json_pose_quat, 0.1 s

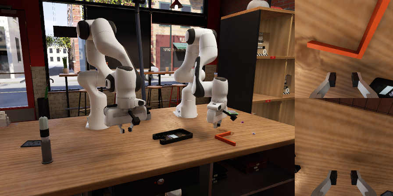R 570 -310 140, -1 -1 -100, 18 -98 0, 26. L 505 272 68, 0 -1 -100, 41 -91 1, 30. Camera 1410 -541 451, -91 36 -18, 37 93 0
{"right": {"position": [0.570, -0.310, 0.140], "rotation": [0.003, 0.996, 0.090, -0.003], "gripper": 0.026}, "left": {"position": [0.505, 0.272, 0.068], "rotation": [0.003, 0.978, 0.208, -0.002], "gripper": 0.030}}

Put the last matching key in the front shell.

{"left": {"position": [0.519, 0.322, 0.066], "rotation": [-0.002, 0.971, 0.238, -0.001]}}
